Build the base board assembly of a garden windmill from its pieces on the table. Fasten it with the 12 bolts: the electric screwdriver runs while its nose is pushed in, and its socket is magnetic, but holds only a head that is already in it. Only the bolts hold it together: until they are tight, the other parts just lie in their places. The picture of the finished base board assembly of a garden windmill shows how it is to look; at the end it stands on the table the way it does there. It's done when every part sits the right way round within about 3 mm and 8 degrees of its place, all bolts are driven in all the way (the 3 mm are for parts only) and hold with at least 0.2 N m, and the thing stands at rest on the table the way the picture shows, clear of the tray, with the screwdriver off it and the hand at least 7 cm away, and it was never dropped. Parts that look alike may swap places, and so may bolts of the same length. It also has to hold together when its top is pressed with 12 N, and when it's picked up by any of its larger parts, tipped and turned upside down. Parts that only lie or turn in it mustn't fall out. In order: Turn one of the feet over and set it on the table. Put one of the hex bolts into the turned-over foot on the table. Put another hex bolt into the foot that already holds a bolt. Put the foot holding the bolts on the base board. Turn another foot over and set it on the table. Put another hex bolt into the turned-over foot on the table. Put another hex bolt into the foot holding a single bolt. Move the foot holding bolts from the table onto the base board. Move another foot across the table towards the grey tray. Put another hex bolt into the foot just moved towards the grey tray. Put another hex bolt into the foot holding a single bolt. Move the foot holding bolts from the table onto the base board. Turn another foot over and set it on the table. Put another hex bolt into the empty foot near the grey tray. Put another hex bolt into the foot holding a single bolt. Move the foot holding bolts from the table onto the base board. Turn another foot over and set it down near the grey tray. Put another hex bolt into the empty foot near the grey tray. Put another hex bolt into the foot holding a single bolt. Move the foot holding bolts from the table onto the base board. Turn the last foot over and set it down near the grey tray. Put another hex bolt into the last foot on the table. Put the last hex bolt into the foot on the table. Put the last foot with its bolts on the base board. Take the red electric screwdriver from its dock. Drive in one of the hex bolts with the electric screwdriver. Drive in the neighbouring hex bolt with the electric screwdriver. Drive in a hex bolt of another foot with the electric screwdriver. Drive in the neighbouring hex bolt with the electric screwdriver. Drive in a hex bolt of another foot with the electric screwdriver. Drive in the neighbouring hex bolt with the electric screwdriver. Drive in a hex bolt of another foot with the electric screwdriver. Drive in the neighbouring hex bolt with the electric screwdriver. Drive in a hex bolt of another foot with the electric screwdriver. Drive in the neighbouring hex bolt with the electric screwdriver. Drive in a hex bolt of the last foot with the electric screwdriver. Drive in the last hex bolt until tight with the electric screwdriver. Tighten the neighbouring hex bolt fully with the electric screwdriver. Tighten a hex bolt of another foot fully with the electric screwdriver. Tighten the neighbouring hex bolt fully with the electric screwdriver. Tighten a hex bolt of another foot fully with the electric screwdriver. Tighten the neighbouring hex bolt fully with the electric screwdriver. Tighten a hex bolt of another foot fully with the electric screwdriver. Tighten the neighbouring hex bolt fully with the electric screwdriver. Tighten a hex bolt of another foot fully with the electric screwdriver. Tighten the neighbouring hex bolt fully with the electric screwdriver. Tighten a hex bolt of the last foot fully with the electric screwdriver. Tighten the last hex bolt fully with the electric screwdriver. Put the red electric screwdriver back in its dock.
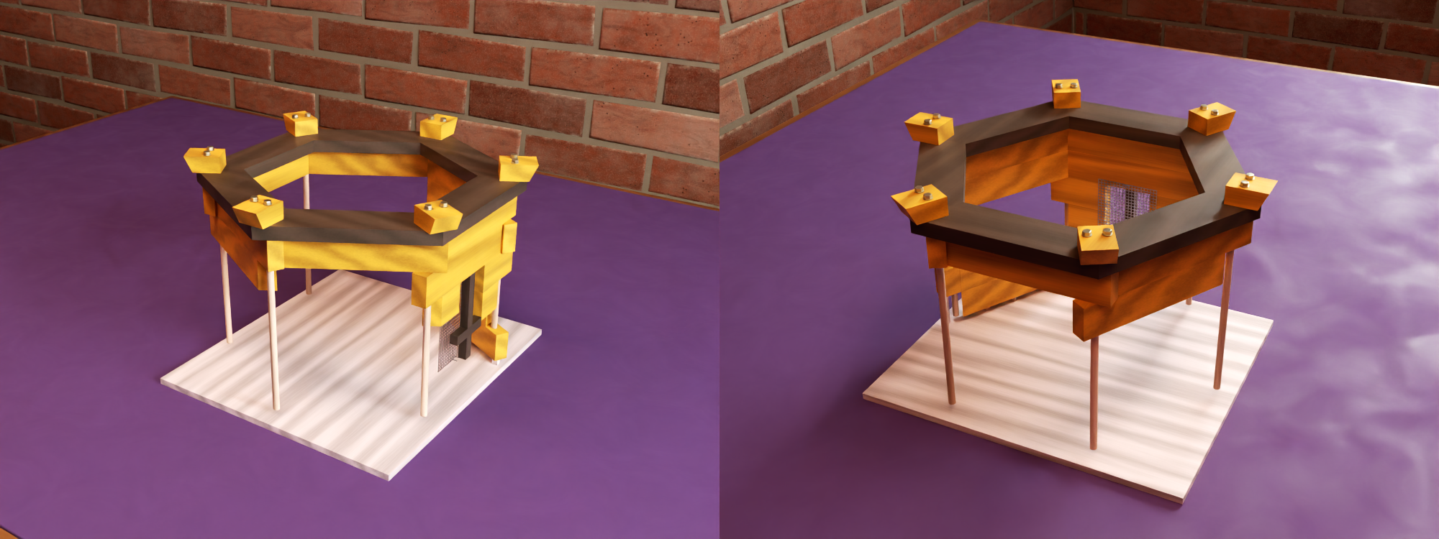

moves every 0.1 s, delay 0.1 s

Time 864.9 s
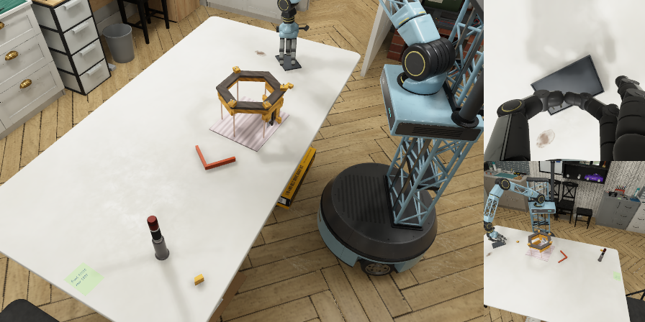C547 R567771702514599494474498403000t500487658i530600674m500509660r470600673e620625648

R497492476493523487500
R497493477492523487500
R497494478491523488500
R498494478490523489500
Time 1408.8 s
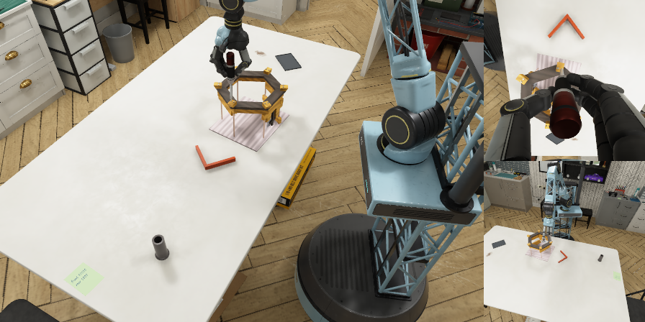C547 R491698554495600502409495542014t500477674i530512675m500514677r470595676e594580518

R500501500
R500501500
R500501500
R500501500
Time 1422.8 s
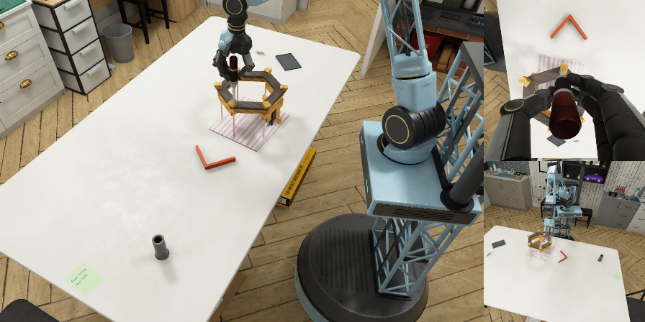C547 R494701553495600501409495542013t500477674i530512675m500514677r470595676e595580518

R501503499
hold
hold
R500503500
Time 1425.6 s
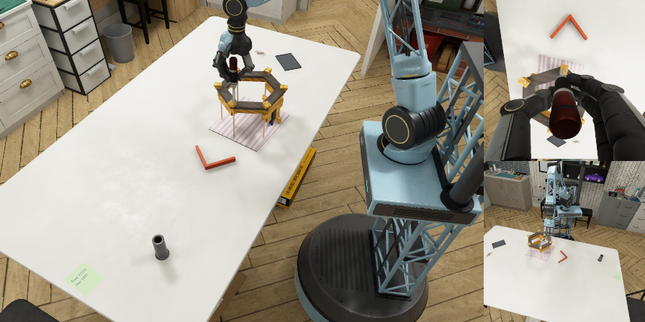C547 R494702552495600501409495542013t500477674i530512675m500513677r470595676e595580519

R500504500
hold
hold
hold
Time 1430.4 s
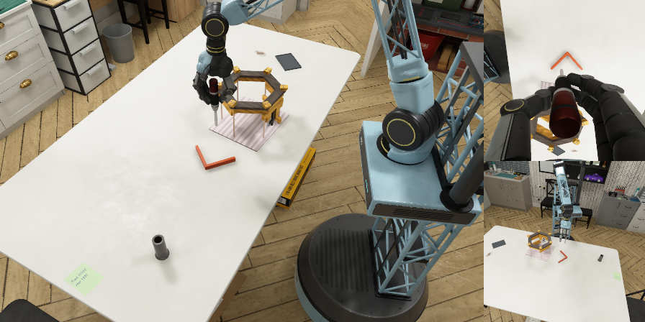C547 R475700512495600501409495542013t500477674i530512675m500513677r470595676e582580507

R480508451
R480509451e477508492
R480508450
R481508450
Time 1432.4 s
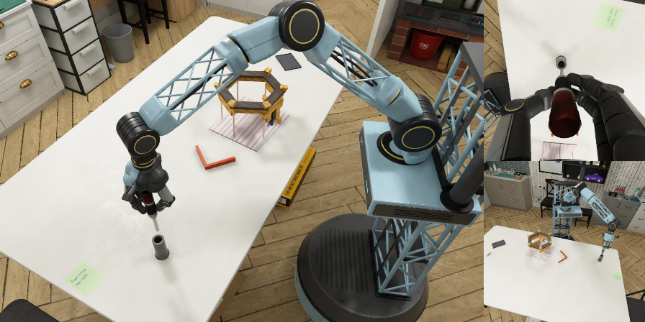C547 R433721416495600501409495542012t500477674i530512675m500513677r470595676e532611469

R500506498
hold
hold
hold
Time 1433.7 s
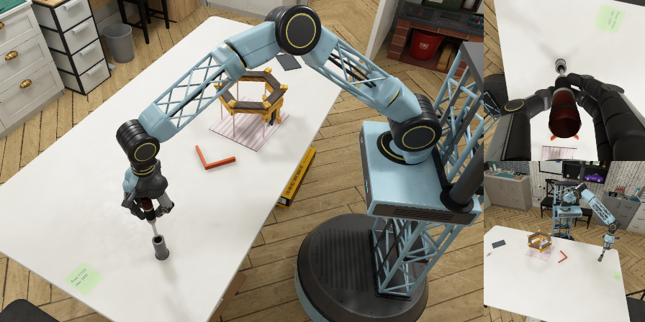C547 R432725415494600501409494542012t500477674i530512675m500513677r470595676e530613468

R500523501
R501526501499500499500
R501526500
R500523500
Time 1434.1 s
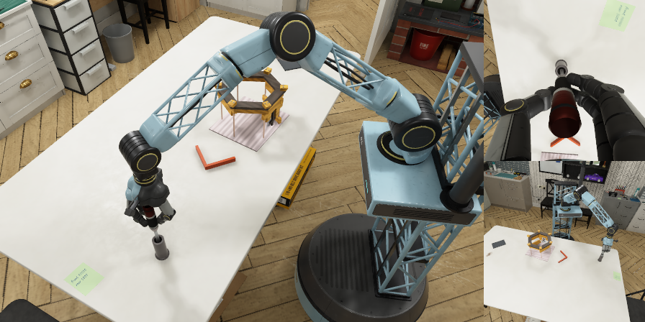C547 R432735415496600500409496542012t500477674i530512675m500513677r470595676e527617468

R500521499
R500517500499500501500e494508503
R500513500
R501509501
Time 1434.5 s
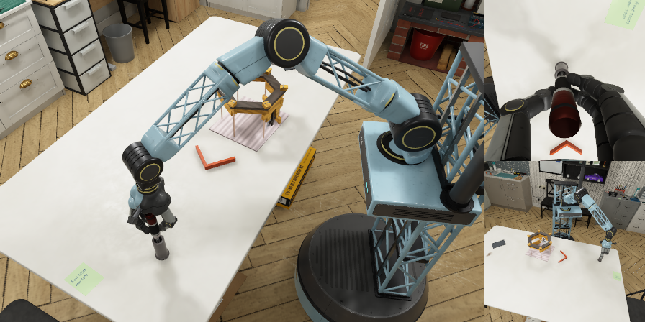C547 R432745415495600500409496542012t500477674i530512675m500513677r470595676e524622468

R501507500
R501504500
hold
hold
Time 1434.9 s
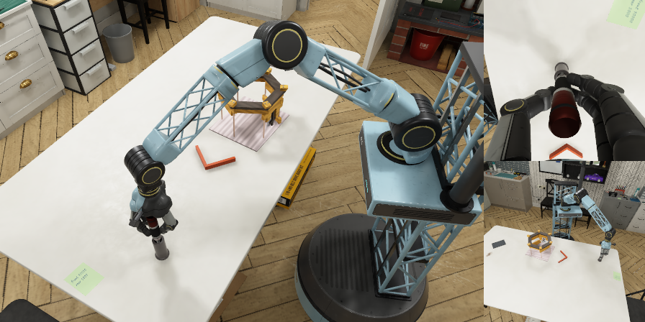C547 R433747415495600500409496542012t500477674i530512675m500513677r470595676e523622468

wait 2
Rm500485493
R500501500
R500504500
R500505500
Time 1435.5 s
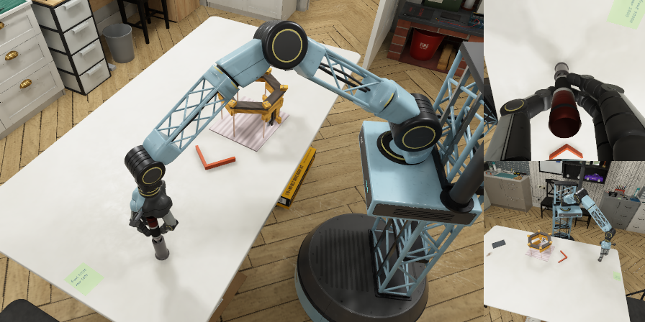C547 R433747415495600499409495542012t500477674i530512675m500513677r470595676e523623468

R500505500
R501504501
R501504501
R500503500
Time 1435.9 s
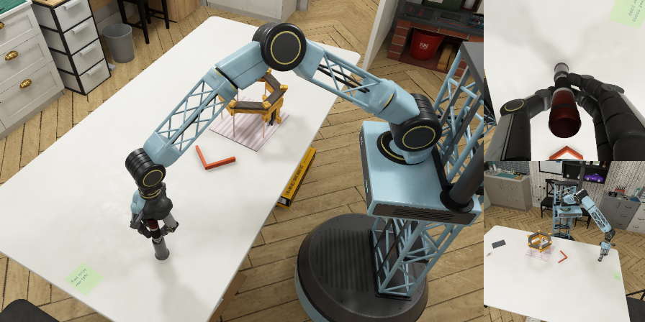C547 R433750415495600500409496542012t500477674i530512675m500513677r470595676e522624468

R500503500
R500502500
R500501500
R500500500
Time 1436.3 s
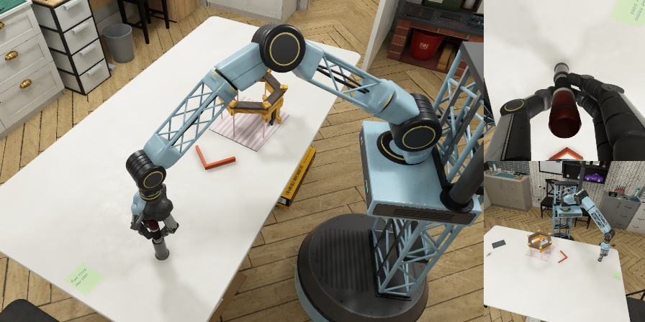C547 R433751415495600499409496542012t500477674i530512675m500513677r470595676e522624467

R501501500
hold
hold
R500500500
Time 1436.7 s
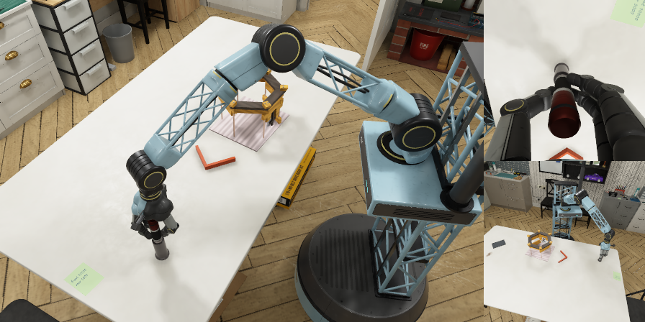C547 R433752415495600499409495542012t500477674i530512675m500513676r470595676e522624467

R500499500
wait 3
Ri500484492
hold
Rt500518493i500484493m500486494
R500500500t500509497i500492497m500493497
Rt500499500i500500501m500500501
Ri500501500m500501500
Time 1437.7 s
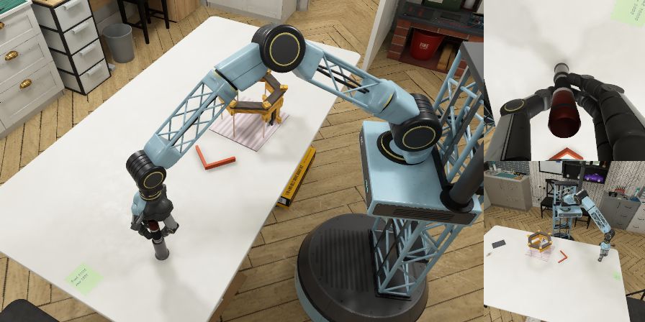C547 R433752415495600499409495542013t500477674i530512676m500513677r470595676e522625467

hold
Rt500500499i500501499m500501499
Rt500499500i500501500m500502500
Rt500494500i500506500m500507500r500504498
Rt500488501i500516501m500516500r500515492
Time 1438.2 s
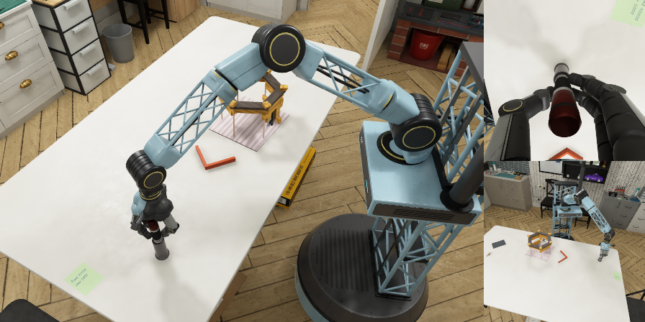C547 R433752415495600499409496542018t500475674i530515676m500516677r470595676e522625467

Rt500482502i500523502m500519501r500520489
Rt500486501i500518502m500516501r500519488
Rt500493501i500509501r500515489
Rt500499500r500510492
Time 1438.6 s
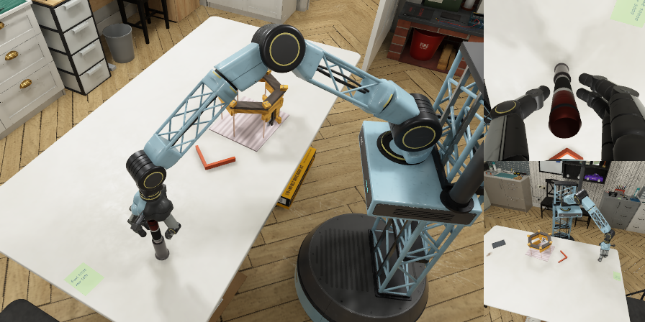C547 R433752415495600499409496542054t500459676i530536678m500535678r470617663e522625467

Rt500502500m500501500r500507494
Rt500503500
hold
Rr500501499
hold
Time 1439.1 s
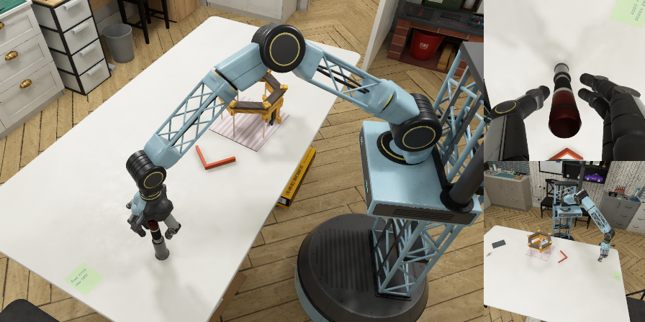C547 R433752415495600499409496542052t500461676i530536678m500536678r470624657e522625467

R500498500
R500493500
R500486501
R501477501
R501468501
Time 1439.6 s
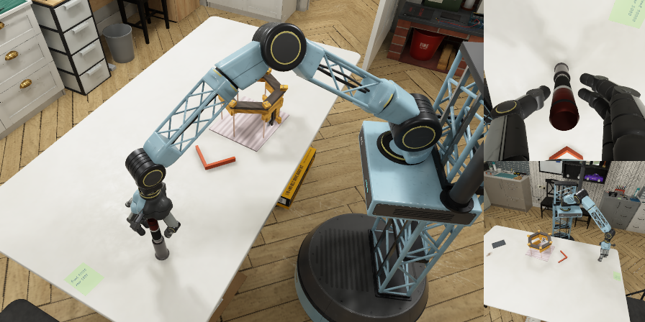C547 R432748415495600499409495542052t500461676i530536678m500536678r470624657e524622468

R500458500
R500453500
R500456500e511484503
R501464501
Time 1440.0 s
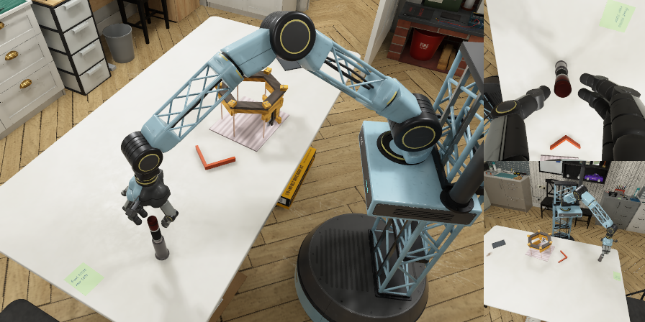C547 R433733415494600499409495542052t500461676i530536678m500536678r470624657e528615468

R500474501
R500482499
R500491499
hold
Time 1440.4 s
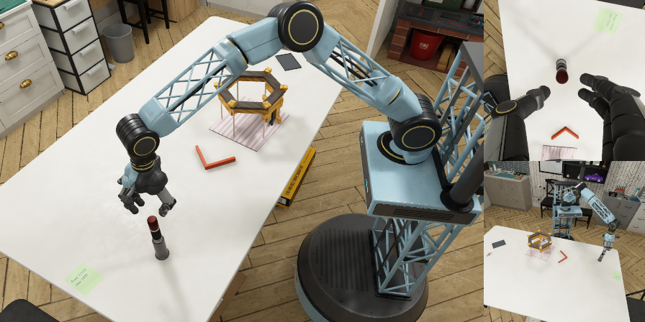C547 R433721415494600499409495542052t500461676i530536678m500536678r470624657e531611469

hold
hold
hold
hold
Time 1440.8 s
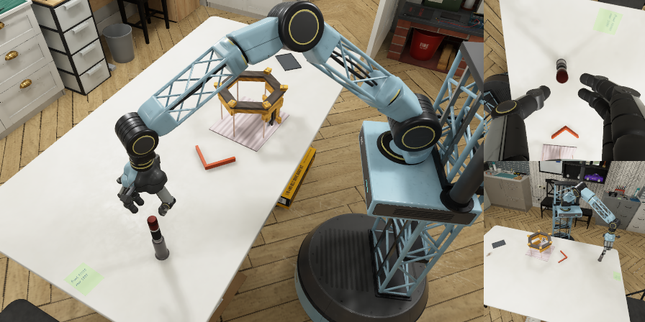C547 R433720415495600499409495542052t500461676i530536678m500536678r470624657e531611469

hold
hold
hold
hold
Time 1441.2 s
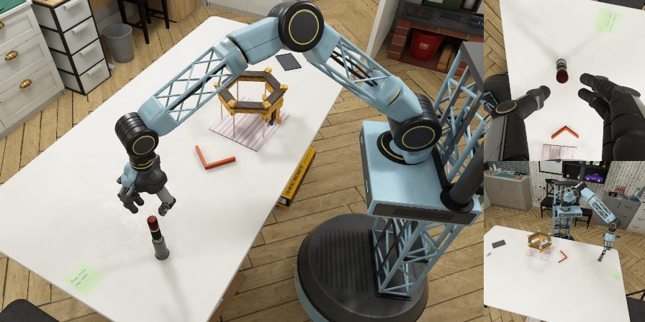C547 R433720415495600499409496542052t500461676i530536678m500536678r470624657e531611469

hold
hold
hold
hold
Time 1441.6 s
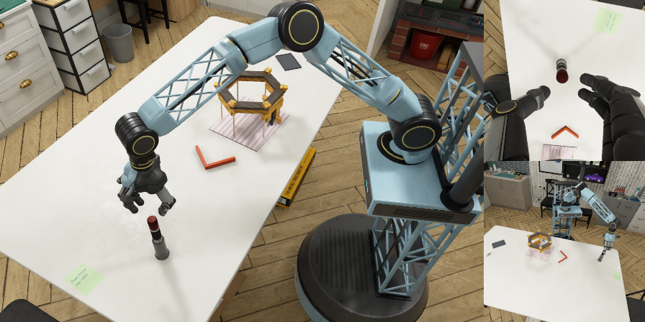C547 R433720415495600499409496542052t500461676i530536678m500536678r470624657e531611469

done
